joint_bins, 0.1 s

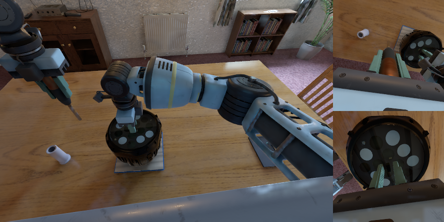R joints 97 0 -83 79 77 -94 -8, 459 76 201, 1 0 -100, 100 -6 1, 24. L joints 112 47 -77 99 95 -105 53, 490 259 353, 2 0 -100, 0 -100 0, 30. Torso joints 472. Base. Camera 146 -9 629, 65 -8 -75, -12 -99 0

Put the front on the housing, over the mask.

129 128 129 128 129 127 128 55 128 128 128 128 128 128 128 2 128 128 128 128
